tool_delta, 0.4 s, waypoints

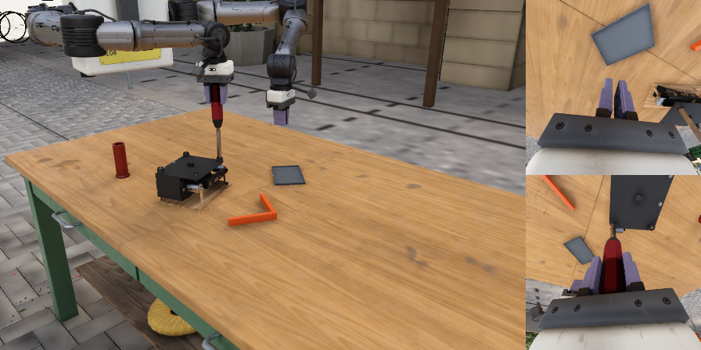R -136 316 1311, 0 100 1, -99 0 16, 30. L 52 426 1451, 1 100 0, -51 0 -86, 8. Base. Camera 1363, -1 39 92, 100 2 0

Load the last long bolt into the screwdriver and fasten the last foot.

R500500505500500500470 L500500500500500500501 B500500500
